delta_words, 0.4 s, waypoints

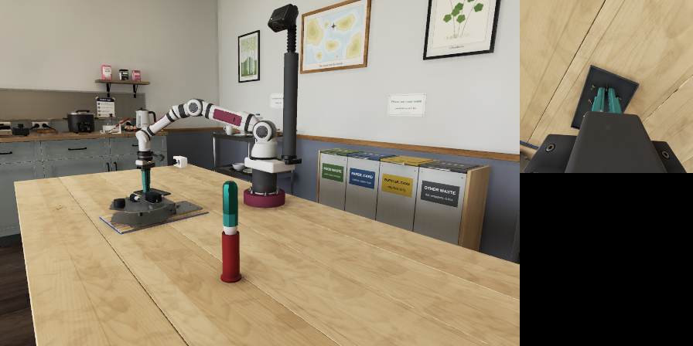R -512 360 1451, -3 100 2, 39 0 92, 6. Camera 377, 0 19 98, 100 -1 0

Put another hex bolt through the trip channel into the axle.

R right 6 up 28 near 10 tipnear 4 cw 4 tipright 2 close 2
